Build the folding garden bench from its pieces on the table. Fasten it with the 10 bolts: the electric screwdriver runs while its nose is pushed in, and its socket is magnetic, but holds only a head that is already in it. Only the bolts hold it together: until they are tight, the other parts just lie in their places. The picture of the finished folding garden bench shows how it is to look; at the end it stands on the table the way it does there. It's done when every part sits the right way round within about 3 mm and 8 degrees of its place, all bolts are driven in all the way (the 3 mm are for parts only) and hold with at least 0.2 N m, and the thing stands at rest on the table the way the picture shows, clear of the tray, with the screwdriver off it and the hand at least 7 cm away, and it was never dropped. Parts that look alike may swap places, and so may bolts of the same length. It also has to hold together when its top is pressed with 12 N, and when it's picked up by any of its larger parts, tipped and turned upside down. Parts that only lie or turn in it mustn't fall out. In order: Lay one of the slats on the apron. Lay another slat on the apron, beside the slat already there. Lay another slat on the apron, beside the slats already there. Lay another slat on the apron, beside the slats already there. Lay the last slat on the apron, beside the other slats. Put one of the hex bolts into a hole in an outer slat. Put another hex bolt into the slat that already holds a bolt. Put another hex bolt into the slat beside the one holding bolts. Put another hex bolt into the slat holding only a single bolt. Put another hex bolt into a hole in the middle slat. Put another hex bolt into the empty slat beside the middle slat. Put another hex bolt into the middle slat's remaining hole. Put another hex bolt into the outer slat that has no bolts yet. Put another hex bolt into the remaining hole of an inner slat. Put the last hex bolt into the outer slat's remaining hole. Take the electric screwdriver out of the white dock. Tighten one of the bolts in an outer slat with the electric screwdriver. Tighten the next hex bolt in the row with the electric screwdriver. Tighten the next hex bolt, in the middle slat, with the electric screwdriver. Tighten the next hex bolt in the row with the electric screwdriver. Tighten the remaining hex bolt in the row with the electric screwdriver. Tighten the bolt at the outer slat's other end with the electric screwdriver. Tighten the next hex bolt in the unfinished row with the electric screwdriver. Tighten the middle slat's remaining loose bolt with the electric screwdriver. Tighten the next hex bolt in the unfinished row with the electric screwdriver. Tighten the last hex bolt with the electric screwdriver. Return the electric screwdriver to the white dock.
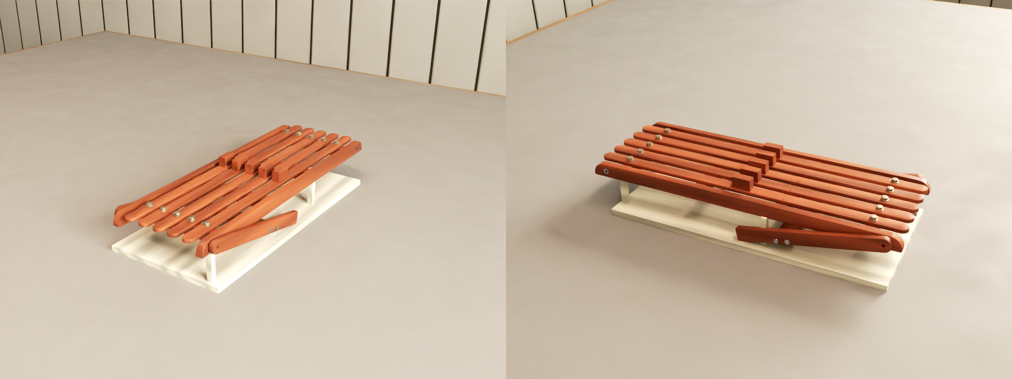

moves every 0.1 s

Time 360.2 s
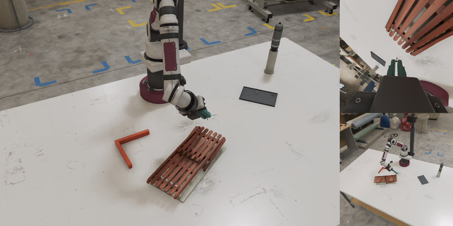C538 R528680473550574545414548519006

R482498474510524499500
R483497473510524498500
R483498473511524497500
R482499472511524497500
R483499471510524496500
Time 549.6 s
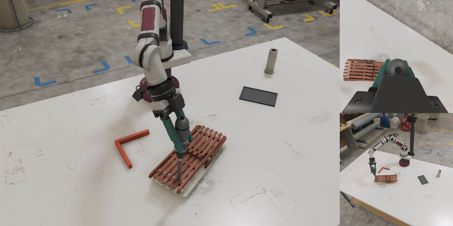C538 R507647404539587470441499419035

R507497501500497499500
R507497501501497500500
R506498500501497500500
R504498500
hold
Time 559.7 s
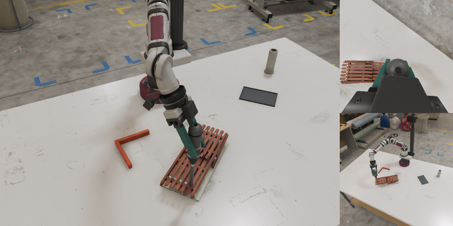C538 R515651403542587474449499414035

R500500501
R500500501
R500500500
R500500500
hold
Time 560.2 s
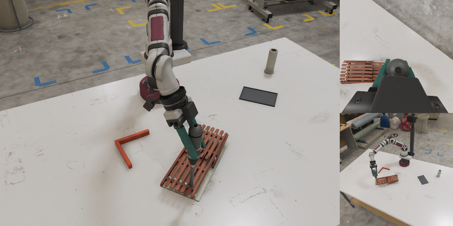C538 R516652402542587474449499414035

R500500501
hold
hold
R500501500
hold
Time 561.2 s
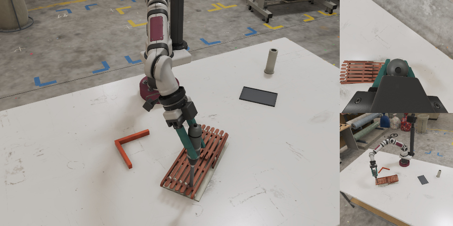C538 R515652403542587474449499414035

hold
hold
hold
R501502500
R501503500
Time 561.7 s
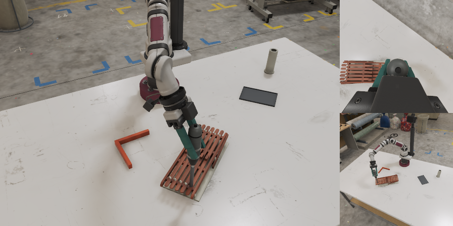C538 R516652402542587474449499414035

hold
R500502501
hold
hold
R500503500
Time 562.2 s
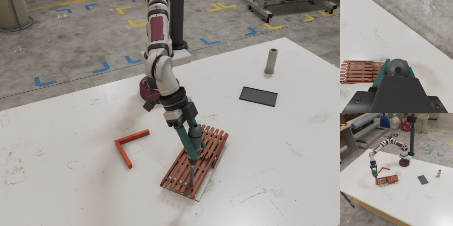C538 R516652403542587474449499414035

hold
hold
hold
hold
hold
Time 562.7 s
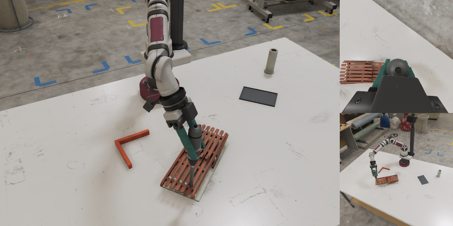C538 R515653403542587474449499414035

R500503501
hold
hold
hold
R501503500
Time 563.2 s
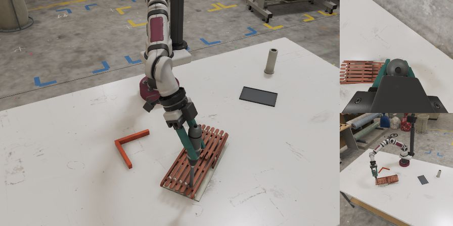C538 R515653403542587474449499414035

hold
R500503500
hold
hold
hold
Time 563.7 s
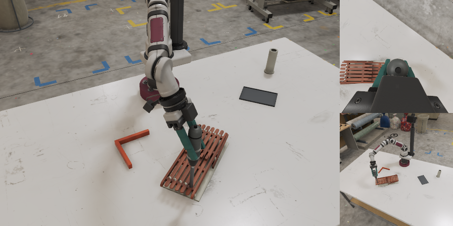C538 R516653402542587474449499414035

hold
hold
hold
hold
hold
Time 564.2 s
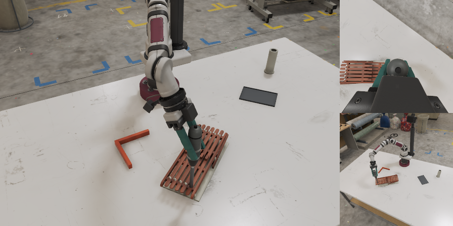C538 R516653402542587474449499414035

hold
hold
hold
R500503501
hold
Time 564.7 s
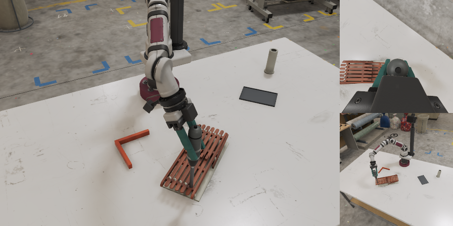C538 R515653403542587474449499414035

hold
R500503500
hold
hold
R501504501
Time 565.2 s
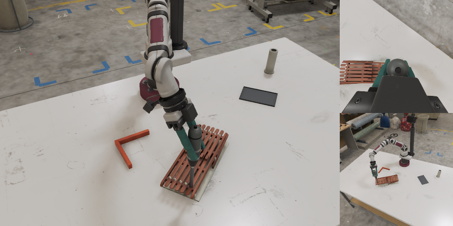C538 R515653402542587474449499414035

hold
hold
hold
hold
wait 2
R500502500501499500500
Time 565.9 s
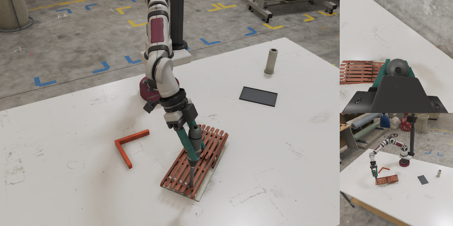C538 R516654403542587474449499414035

R500501500501497500500
R500500500501495500500
R501499500
R500499500
R498499500501500498500
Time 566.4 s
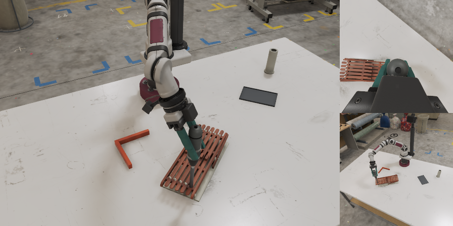C538 R516653402543587477453500412035

R495499499501500495500
R493499500501500494500
R492499500500500494500
R491500500501500493500
R489500500501500492500
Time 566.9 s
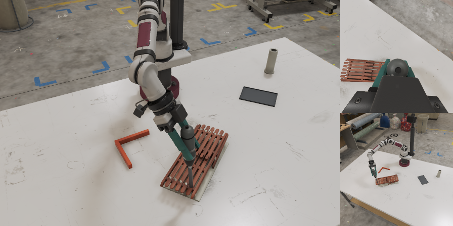C538 R512653402553582477453505412035

R489500500501500492500
R489501500502500492500
R489501500502500493500
R489502499501500493500
R488502500501500493500
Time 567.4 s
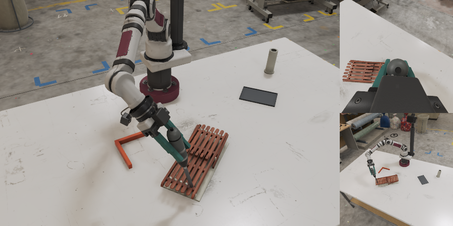C538 R506653402566572478455514412035

R488503500501500492500
R489503500501500493500
R489503500502500493500
R489504500501500494500
R490503500501500495500
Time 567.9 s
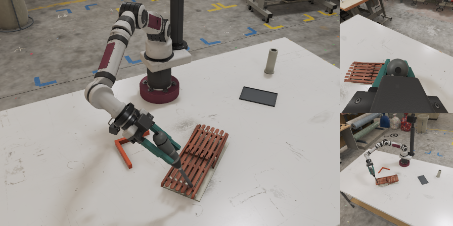C538 R500655402577560478458521412035

R493501500501499498500
R497498501501499500500
R501495501501500502500
R504492500500500503500
R508492502499500507500
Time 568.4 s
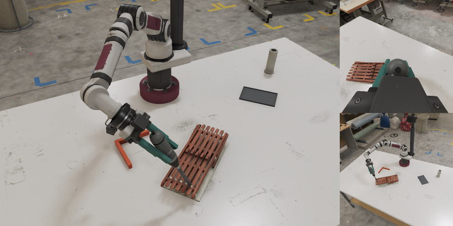C538 R499654402577560479458522412035

R512492504499500511500
R517492506499500514500
R519492506499500516500
R518491506499500516500
R516491506500499514500
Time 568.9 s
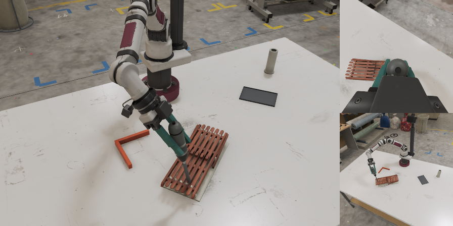C538 R507650404558578477454509412035

R513492505499500512500
R511493504499500510500
R509494504500500507500
R507495502500500505500
hold
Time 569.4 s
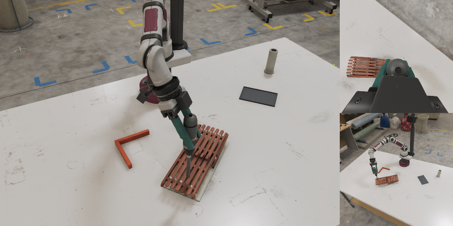C538 R513646406544587477453500412035

hold
R500499501500500500500
hold
hold
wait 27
R499501499
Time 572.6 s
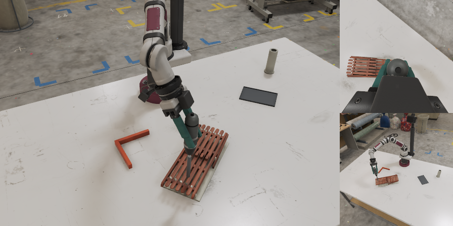C538 R514646406543587477453500412035

R497503497
R497503496
R497503497
R498503497
R498504497
